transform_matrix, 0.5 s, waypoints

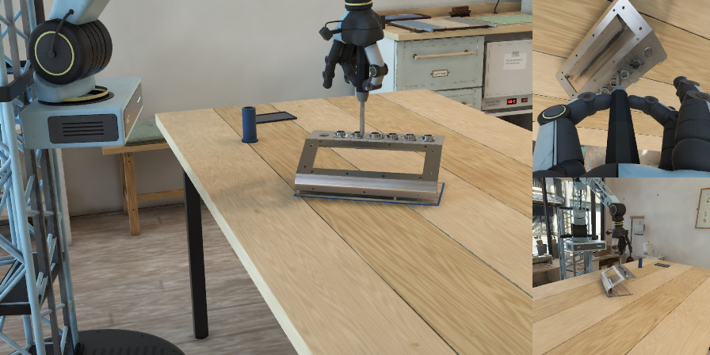R 688 54 228, 5 9 -99, -43 90 6, 21, tips 0 -26 158, 30 95 177, 0 19 160, -30 95 176. Camera 408 -1680 579, 3 95 -31, 100 -4 -3
matrix: -0.901 -0.432 0.050 0.688 -0.427 0.900 0.087 0.054 -0.082 0.058 -0.995 0.228; gripper: 0.021; thumb: 0.000 -0.026 0.158; index: 0.030 0.095 0.177; middle: 0.000 0.019 0.160; ring: -0.030 0.095 0.176

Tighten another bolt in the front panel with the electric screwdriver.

matrix: -0.901 -0.432 0.049 0.688 -0.427 0.900 0.088 0.054 -0.082 0.058 -0.995 0.224; gripper: 0.007; thumb: 0.000 -0.014 0.152; index: 0.030 0.095 0.176; middle: 0.000 -0.002 0.148
